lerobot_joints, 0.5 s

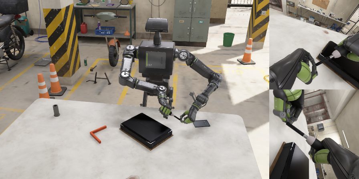R joints 72 0 -98 81 1 -69 53, 584 118 128, 66 -25 -71, 64 67 37, 0, tips 35 62 104, 20 37 69, 6 34 70, -9 31 65, -22 31 60. L joints 20 58 -35 100 76 -31 50, 510 236 74, 10 -79 -61, -96 -23 13, 0, tips 18 -39 106, 19 -51 108, 6 -45 63, -10 -43 56, -22 -41 51. Torso joints 395. Base. Camera 2071 229 1147, -86 -18 -47, -19 98 -1
{"right_j1.pos": 72.1, "right_j2.pos": 0.2, "right_j3.pos": -97.6, "right_j4.pos": 81.4, "right_j5.pos": 0.7, "right_j6.pos": -69.2, "right_j7.pos": 53.2, "right_grip.pos": 0, "right_thumb_x.pos": 34.9, "right_thumb_y.pos": 62.4, "right_thumb_z.pos": 103.6, "right_index_x.pos": 20.0, "right_index_y.pos": 36.5, "right_index_z.pos": 69.1, "right_middle_x.pos": 5.9, "right_middle_y.pos": 34.2, "right_middle_z.pos": 70.0, "right_ring_x.pos": -9.0, "right_ring_y.pos": 31.3, "right_ring_z.pos": 64.7, "right_little_x.pos": -22.2, "right_little_y.pos": 31.4, "right_little_z.pos": 60.3, "left_j1.pos": 19.9, "left_j2.pos": 58.5, "left_j3.pos": -34.6, "left_j4.pos": 99.6, "left_j5.pos": 76.3, "left_j6.pos": -30.6, "left_j7.pos": 50.4, "left_grip.pos": 0, "left_thumb_x.pos": 17.6, "left_thumb_y.pos": -39.4, "left_thumb_z.pos": 106.3, "left_index_x.pos": 19.4, "left_index_y.pos": -51.3, "left_index_z.pos": 108.1, "left_middle_x.pos": 6.3, "left_middle_y.pos": -44.7, "left_middle_z.pos": 63.2, "left_ring_x.pos": -9.8, "left_ring_y.pos": -43.2, "left_ring_z.pos": 56.2, "left_little_x.pos": -22.2, "left_little_y.pos": -41.5, "left_little_z.pos": 51.0, "t1.pos": 394.9, "forward.pos": 0.0, "left.pos": 0.0, "turn_left.pos": 0.0}

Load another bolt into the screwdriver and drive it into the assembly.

{"right_j1.pos": 72.1, "right_j2.pos": 0.0, "right_j3.pos": -97.4, "right_j4.pos": 81.4, "right_j5.pos": 0.8, "right_j6.pos": -69.4, "right_j7.pos": 53.3, "right_grip.pos": 0, "right_thumb_x.pos": 34.7, "right_thumb_y.pos": 65.0, "right_thumb_z.pos": 101.9, "right_index_x.pos": 20.6, "right_index_y.pos": 45.4, "right_index_z.pos": 59.1, "right_middle_x.pos": 6.3, "right_middle_y.pos": 46.3, "right_middle_z.pos": 58.1, "right_ring_x.pos": -9.8, "right_ring_y.pos": 42.3, "right_ring_z.pos": 49.6, "right_little_x.pos": -21.1, "right_little_y.pos": 40.4, "right_little_z.pos": 50.9, "left_j1.pos": 19.9, "left_j2.pos": 58.4, "left_j3.pos": -34.6, "left_j4.pos": 99.7, "left_j5.pos": 75.9, "left_j6.pos": -30.7, "left_j7.pos": 50.8, "left_grip.pos": 4, "left_thumb_x.pos": 17.7, "left_thumb_y.pos": -33.2, "left_thumb_z.pos": 106.3, "left_index_x.pos": 18.9, "left_index_y.pos": -61.5, "left_index_z.pos": 107.7, "left_middle_x.pos": 6.3, "left_middle_y.pos": -43.7, "left_middle_z.pos": 68.7, "left_ring_x.pos": -9.8, "left_ring_y.pos": -41.7, "left_ring_z.pos": 60.2, "left_little_x.pos": -21.7, "left_little_y.pos": -40.0, "left_little_z.pos": 54.0, "t1.pos": 394.9, "forward.pos": 0.0, "left.pos": 0.0, "turn_left.pos": 0.0}
